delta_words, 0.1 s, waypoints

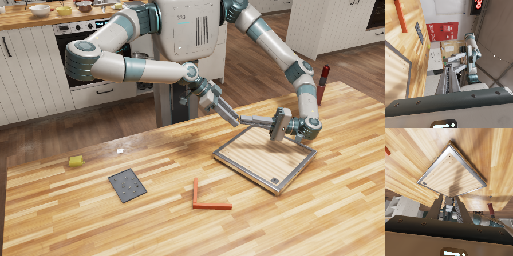R 159 633 932, 71 71 -7, 12 -2 99, 37. L 192 636 936, -99 -11 7, 10 -99 -6, 4. Camera 820, 0 58 81, 100 0 0

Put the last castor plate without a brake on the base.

R left 2 up 2 tipaway 0 L down 1 tipaway 0 close 4
